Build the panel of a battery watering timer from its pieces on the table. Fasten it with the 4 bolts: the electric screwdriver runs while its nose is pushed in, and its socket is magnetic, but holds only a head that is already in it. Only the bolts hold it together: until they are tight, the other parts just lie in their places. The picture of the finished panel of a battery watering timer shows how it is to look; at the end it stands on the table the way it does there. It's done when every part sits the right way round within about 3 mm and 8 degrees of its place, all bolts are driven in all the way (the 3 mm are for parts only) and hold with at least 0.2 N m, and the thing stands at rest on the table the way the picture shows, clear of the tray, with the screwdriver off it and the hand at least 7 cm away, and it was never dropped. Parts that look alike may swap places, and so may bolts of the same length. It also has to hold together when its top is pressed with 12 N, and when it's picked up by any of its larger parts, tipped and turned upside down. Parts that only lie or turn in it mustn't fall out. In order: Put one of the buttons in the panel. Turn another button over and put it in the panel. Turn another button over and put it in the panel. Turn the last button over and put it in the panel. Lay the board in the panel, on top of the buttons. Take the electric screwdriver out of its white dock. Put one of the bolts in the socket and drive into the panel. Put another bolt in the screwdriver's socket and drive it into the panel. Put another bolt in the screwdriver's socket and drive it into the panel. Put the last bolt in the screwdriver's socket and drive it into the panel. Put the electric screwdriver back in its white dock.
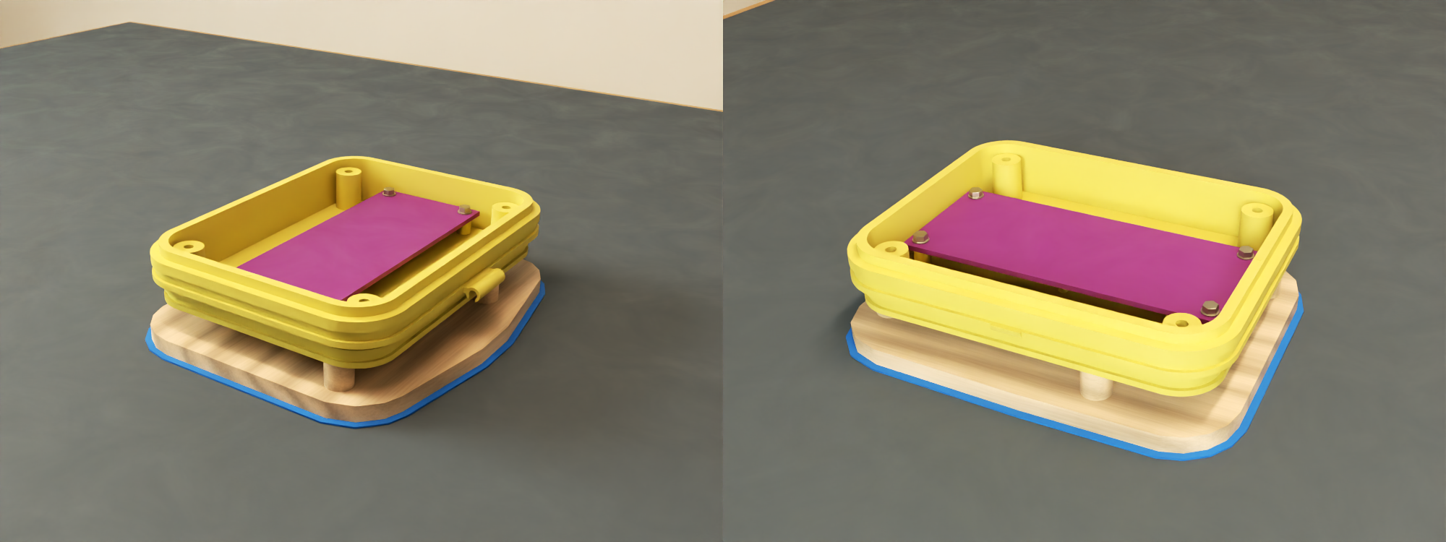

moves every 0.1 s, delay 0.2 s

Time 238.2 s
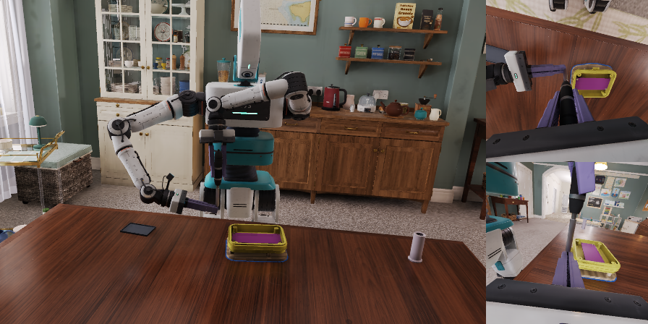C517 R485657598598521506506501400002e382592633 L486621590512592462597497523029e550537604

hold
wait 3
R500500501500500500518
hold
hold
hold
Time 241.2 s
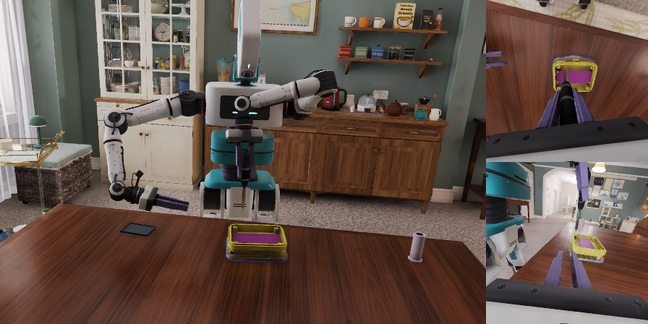C517 R456654597598521506506501400020e377586641 L514618582511592462597498523029e577534604

L550505487
L544507489e538506516
L535510490
L524513491
L513518494
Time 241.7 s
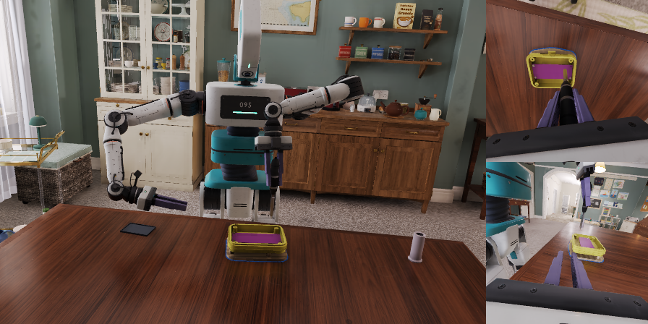C517 R455654597598521506506501400020e377585641 L540622574511592462597498523029e603538611

L505519497
L501516500
L499510501
L499504501
L500500500
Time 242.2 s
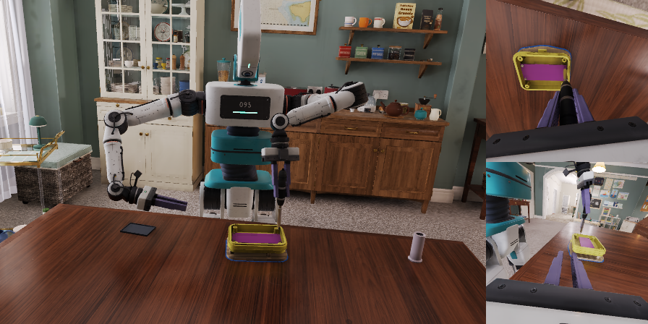C517 R455654597598521506506501400020e377585641 L545631571511592462597497523029e607544611

hold
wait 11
L500500500
L500504500
L500507500
L500507500
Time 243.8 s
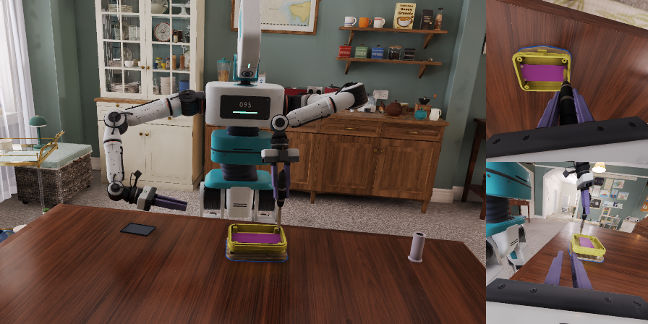C517 R455654597598521506506501400020e377585641 L545632571511592462597497523029e607544611

L500504500
L500503500
L500502500
L500503500
L500503501
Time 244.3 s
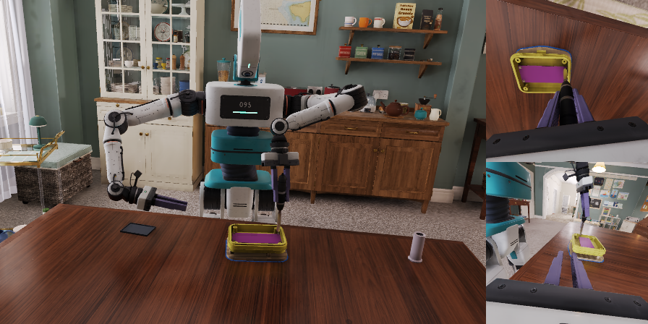C517 R455654597598521506506501400020e377585641 L545636571511592462597497523029e607546610

hold
hold
hold
hold
hold
L500500500
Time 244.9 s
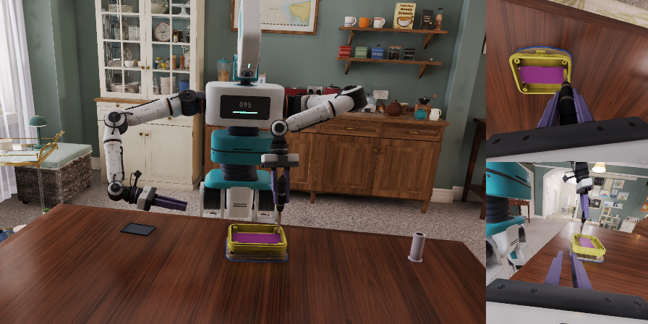C517 R455654597598521506506501400020e377585641 L545637571511592462597497523029e607547610

L500502500
L500504500
L500504501
L500504501
L500507501
L500507500
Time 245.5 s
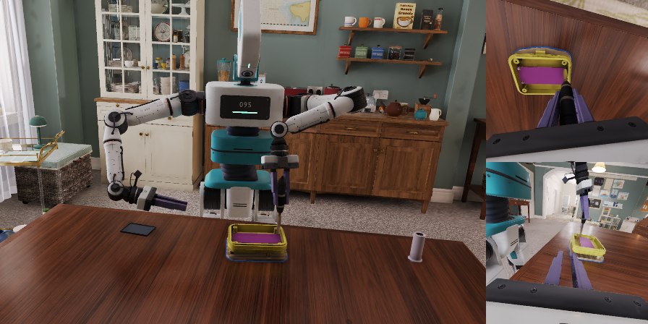C517 R455654597598521506506501400020e377585641 L545638571512592462597497523029e606548609

hold
L500505501
hold
hold
hold
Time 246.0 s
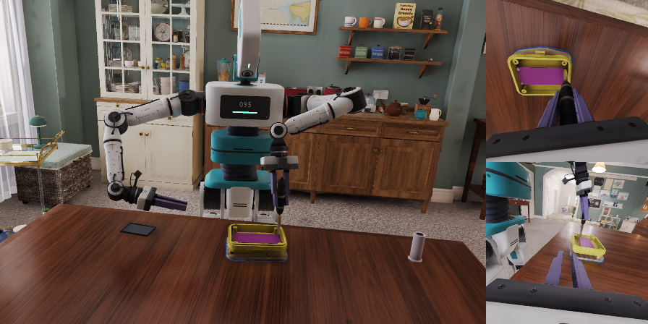C517 R455654597598521506506501400020e377585641 L545639571512591461597497523029e606548609

hold
L500505501
hold
hold
L500505501
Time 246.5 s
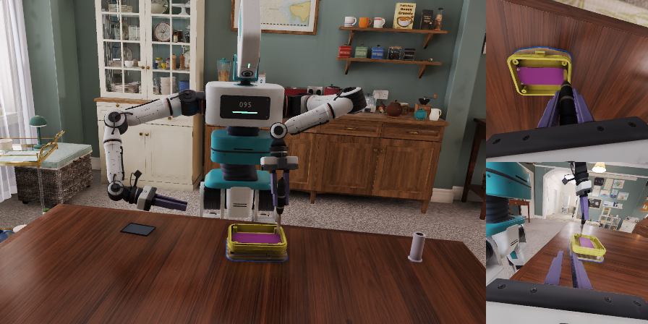C517 R455654597598521506506501400020e377585641 L545639572512591461597497523029e606548609

hold
L500506501
hold
hold
L500506500
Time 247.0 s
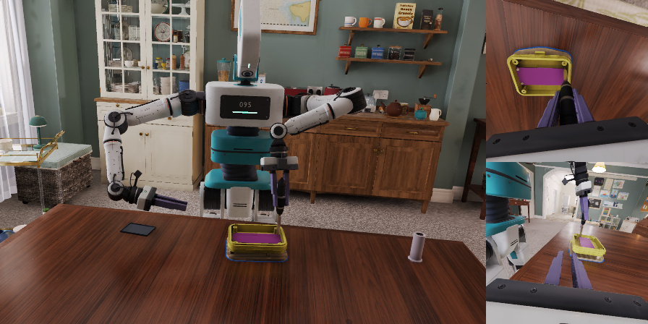C517 R455654597598521506506501400020e377585641 L545640572512591461597497523029e606549609

hold
hold
hold
hold
hold
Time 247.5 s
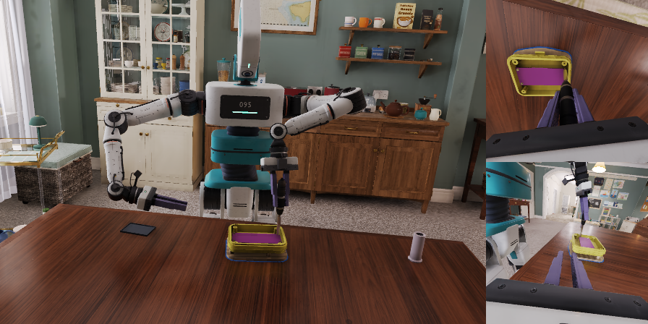C517 R455654597598521506506501400020e377585641 L544640571512592462597497523029e606549609

hold
L500505500
hold
hold
hold
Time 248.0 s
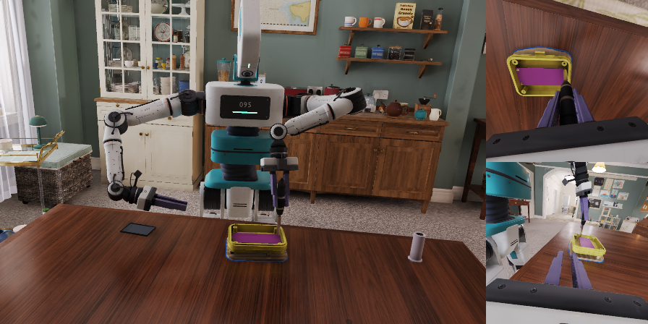C517 R455654597598521506506501400020e377585641 L545640571512592462597497523029e606549609

hold
hold
hold
hold
hold
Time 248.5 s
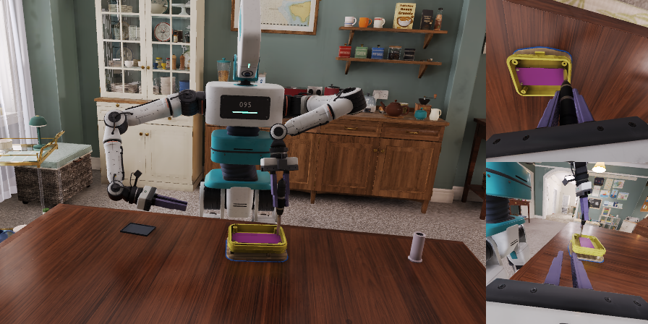C517 R455654597598521506506501400020e377585641 L545640571512592462597497523029e606549609

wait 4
L499503501
L499497501e498495501
L499491501
L499484502
L499474502
L504466500501498500500
L512464498501496500500
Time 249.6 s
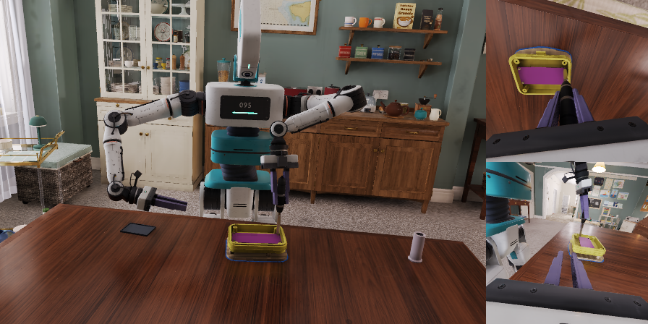C517 R455654597598521506506501400020e376586641 L544636572511592462597497523029e606546610

L527474495501491501500
L542488493502486502500
L551497493503483502500e528504524
L553499494503482501500
L552498495502482501500
